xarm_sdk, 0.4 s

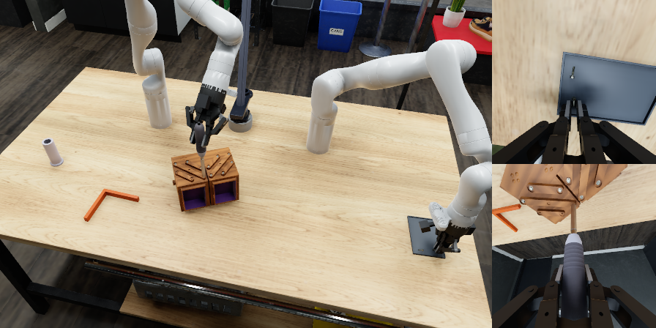R 444 -14 305, 65 -14 -75, 23 97 1, 29. L 459 738 28, 0 0 -100, -98 -20 0, 8. Camera 1250 296 1046, -69 -15 -70, -22 98 1
right.set_servo_cartesian([444.2, -13.8, 304.6, 179.1, 41.4, 166.2])
right.set_gripper_position(284)
left.set_servo_cartesian([459.3, 738.4, 28.1, -180.0, -0.1, -78.4])
left.set_gripper_position(79)

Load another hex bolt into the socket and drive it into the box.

right.set_servo_cartesian([443.9, -13.4, 305.6, 178.8, 41.3, 166.0])
right.set_gripper_position(0)
left.set_servo_cartesian([458.4, 738.2, 26.2, -180.0, -0.1, -78.4])
left.set_gripper_position(29)
